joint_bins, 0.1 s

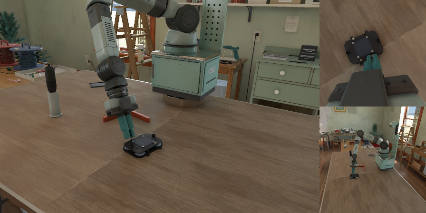R joints 34 67 35 111 -13 4 -74, 467 33 33, 19 47 -86, 92 -38 0, 6. Camera 1023 478 414, -80 -48 -37, -52 85 3

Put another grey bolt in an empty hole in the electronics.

128 128 128 128 128 128 128 0
